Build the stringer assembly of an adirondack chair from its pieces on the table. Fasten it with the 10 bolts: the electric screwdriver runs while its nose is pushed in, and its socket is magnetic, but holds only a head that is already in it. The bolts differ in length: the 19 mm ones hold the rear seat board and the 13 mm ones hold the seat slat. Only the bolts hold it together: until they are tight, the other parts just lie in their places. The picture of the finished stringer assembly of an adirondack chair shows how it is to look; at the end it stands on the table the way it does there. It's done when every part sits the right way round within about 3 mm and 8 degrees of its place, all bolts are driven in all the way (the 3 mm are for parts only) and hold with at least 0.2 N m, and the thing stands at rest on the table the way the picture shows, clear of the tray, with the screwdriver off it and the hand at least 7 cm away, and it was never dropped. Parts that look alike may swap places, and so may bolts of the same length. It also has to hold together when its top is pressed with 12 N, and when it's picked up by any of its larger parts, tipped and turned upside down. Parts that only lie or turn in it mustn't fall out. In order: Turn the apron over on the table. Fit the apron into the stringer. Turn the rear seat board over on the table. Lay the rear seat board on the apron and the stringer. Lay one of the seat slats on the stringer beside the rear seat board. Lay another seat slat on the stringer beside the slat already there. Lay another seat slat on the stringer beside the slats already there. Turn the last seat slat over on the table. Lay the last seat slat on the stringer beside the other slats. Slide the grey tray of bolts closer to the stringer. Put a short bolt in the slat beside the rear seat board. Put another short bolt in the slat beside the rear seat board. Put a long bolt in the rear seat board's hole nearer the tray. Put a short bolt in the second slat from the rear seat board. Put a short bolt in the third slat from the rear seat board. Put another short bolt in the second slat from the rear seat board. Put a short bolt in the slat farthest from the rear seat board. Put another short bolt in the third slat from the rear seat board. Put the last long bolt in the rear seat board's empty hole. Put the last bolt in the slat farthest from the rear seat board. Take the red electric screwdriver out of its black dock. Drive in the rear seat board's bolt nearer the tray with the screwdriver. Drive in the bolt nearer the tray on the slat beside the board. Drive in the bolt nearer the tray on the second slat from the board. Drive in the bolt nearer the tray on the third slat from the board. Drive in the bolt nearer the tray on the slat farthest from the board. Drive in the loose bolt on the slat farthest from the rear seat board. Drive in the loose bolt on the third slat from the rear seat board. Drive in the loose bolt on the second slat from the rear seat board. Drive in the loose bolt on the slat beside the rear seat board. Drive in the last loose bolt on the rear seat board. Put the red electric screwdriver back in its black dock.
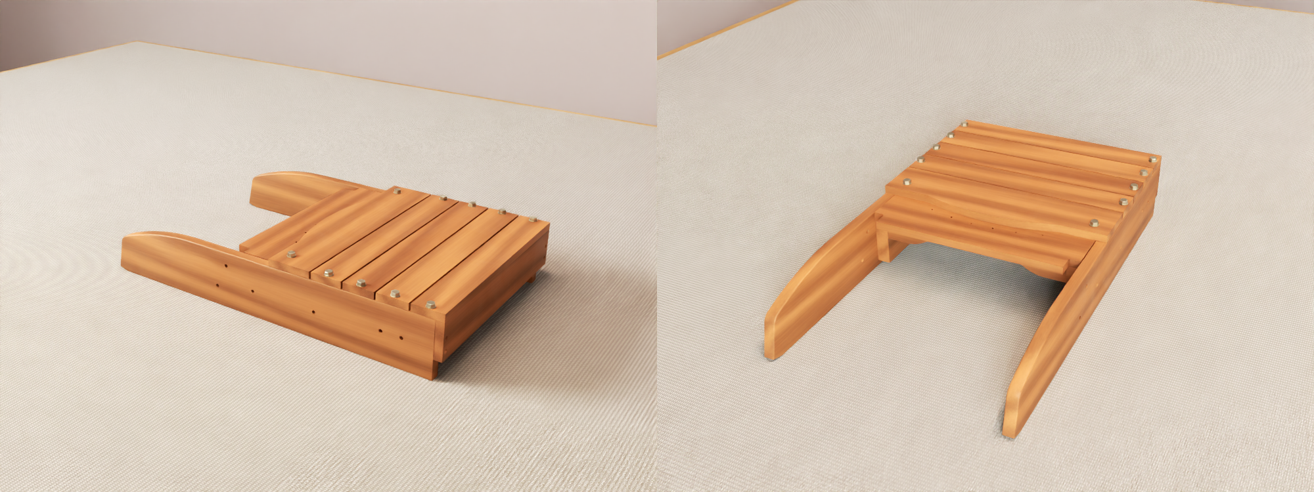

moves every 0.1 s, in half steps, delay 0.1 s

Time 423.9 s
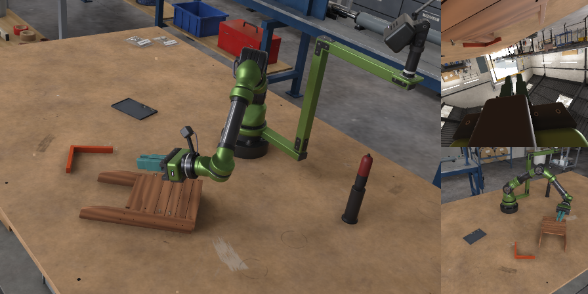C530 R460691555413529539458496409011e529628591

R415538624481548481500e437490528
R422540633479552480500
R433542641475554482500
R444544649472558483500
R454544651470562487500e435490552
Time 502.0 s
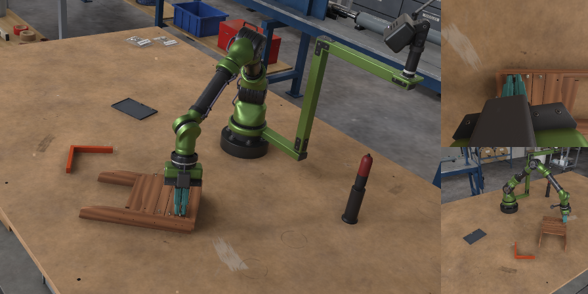C530 R495714531502598479401500490006e530618599

hold
hold
hold
hold
hold
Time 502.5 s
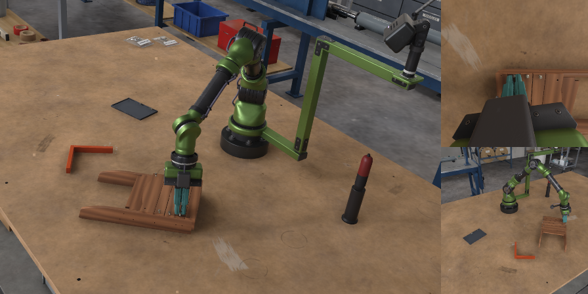C530 R495714531502598479401500490006e530618599

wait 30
R500500500500500500514
R500502500500500500505
hold
hold
hold
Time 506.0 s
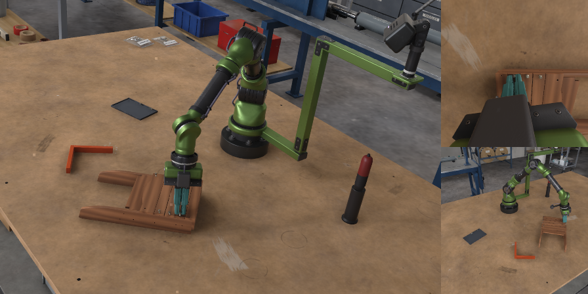C530 R495715531502598479401500490011e530618599

R500482500
R498456500
R498438500
R500432500
R502430500
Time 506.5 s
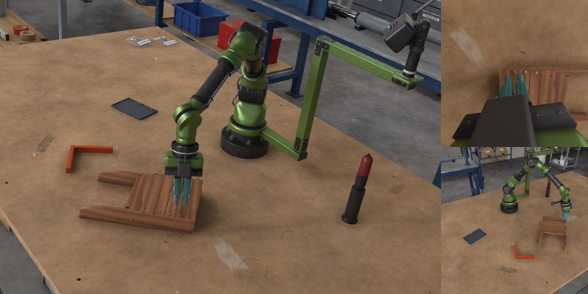C530 R495703531502598479401500490011e531614604

R502432500
R500438500
R498442498
R498460498
hold
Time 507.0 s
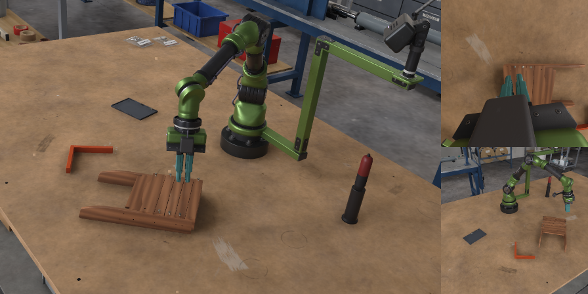C530 R495687531502598479401500490011e532611608

R500498500
hold
hold
hold
R496502501500502500500
R485504506500504500500
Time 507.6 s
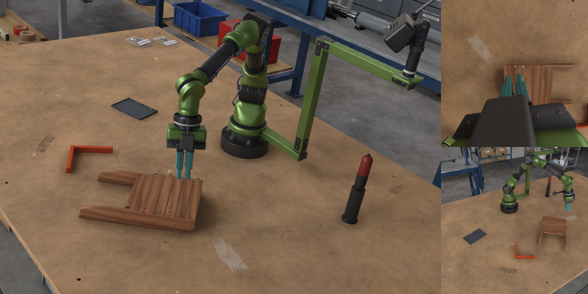C530 R495687531502598479400500490011e532611608

R469506515502510500500
R453508525502516498500
R440512535502522498500
R426516547502528498500
R414518559502534498500e466500513
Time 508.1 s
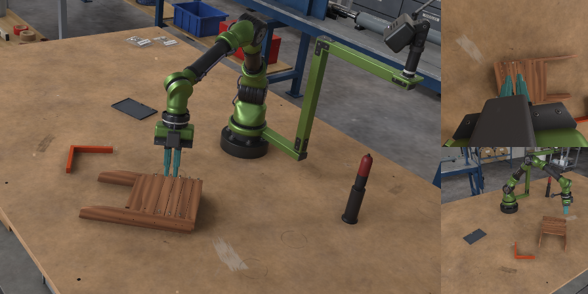C530 R483689538500598480400501504011e528612608

R403520572502538498500
R397522587505542497500e456500519
R395524601505548497500
R394526617505552497500e453500531
R398528632505554497500
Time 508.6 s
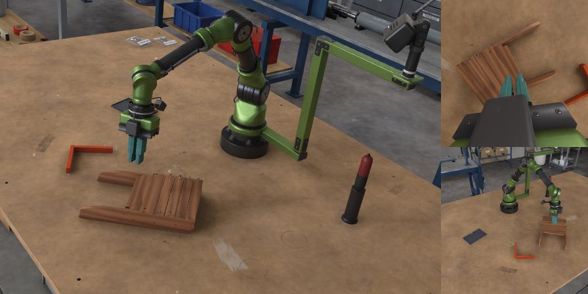C530 R453696564495599485412503548011e516612614

R404530645505556497500e451500543
R414532656503558496500
R427530667503560496500e455500552
R440530673505560495500e459500556
R455530677505562495500e462502561
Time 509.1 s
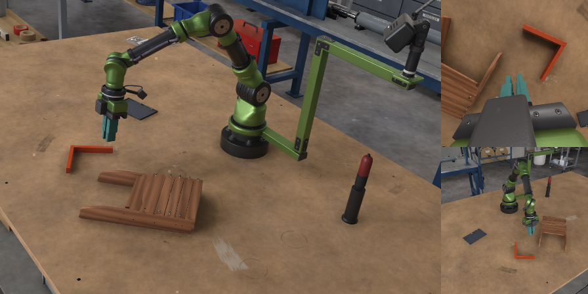C530 R433703603493599491446504584011e503612628

R473532680503562494500
R488530678503560496500e476500563
R503528673503560496500e481500568
R516526665503558496500e486500565
R528524652503554494500e490502561
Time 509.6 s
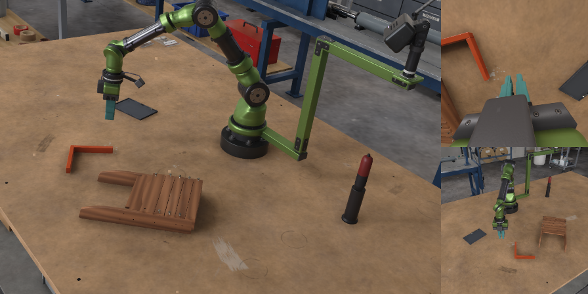C530 R429712651494600497501503600011e497613645

R536524641503552494500
R542522628501548496500e499502555
R548520615501544496500e505500556
R549516601503540496500
R547516585502536498500e508500540
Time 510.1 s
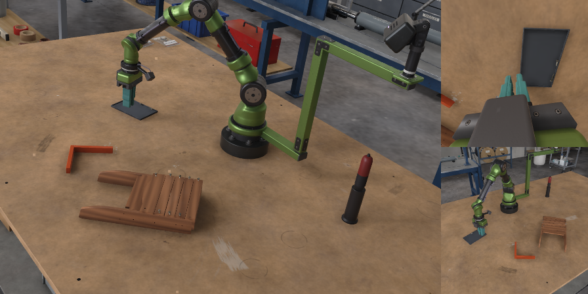C530 R441718687498600500545501589011e497613659

R544514570500532498500
R540510557500526498500
R532508542500520498500e506500523
R524506530500514498500
R513502518500508498500
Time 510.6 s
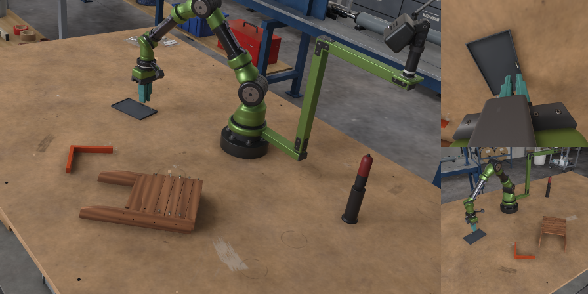C530 R452721703500600500566500575011e499613667

hold
hold
R500500500
hold
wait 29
R507502493500500500489
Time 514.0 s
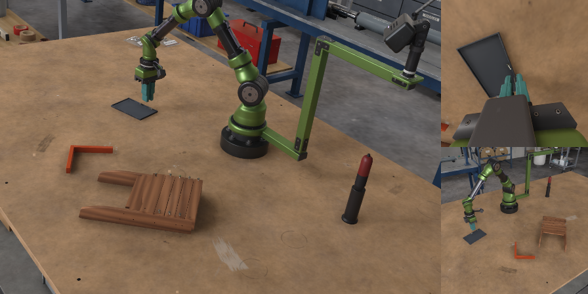C530 R452721704500600500567500574011e498613667

R517506484e506492485
R526506476
R528506474
R524512477
R517518484
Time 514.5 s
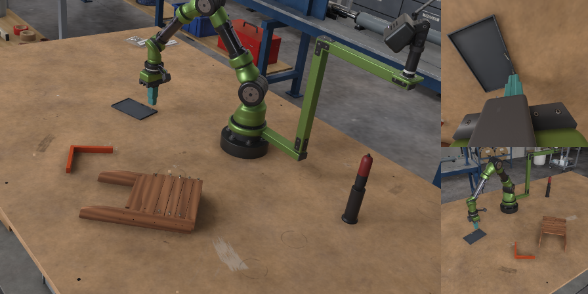C530 R459723698500600500567500574000e501611664

R509518491
R505512497
R500506500
R500504500
R500504500
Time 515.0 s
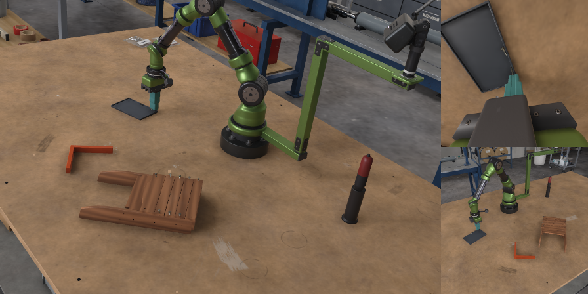C530 R459726697500600500567500574000e500611664

R500506500
hold
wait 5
R498502498
R493502491
R488502484
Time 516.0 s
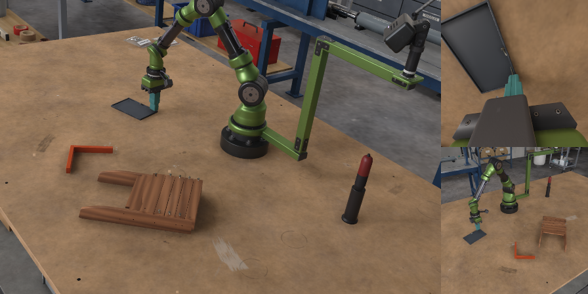C530 R459726697500600500568500574000e500612664

R484502483
R488502486
R493502493
hold
hold
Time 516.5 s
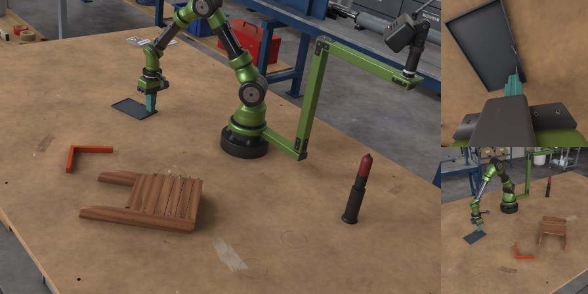C530 R456726694500600501567499574000e499612662

hold
hold
hold
hold
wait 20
R500498500
